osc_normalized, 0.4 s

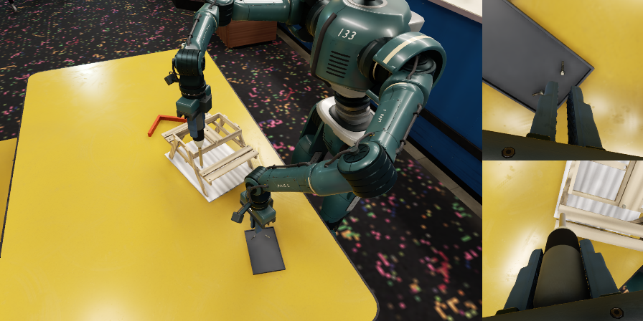R 517 -12 294, 0 -1 -100, -71 -71 0, 36. L 421 213 54, 0 0 -100, 22 -98 0, 11. Base. Camera 667 712 885, -26 -66 -70, -93 37 0

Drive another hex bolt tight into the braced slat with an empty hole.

[-0.014, 0.024, -0.087, 0.000, 0.000, 0.000, 1.00, -0.002, 0.013, -0.101, 0.001, 0.000, -0.053, 0.79, 0.000, 0.000, 0.000]
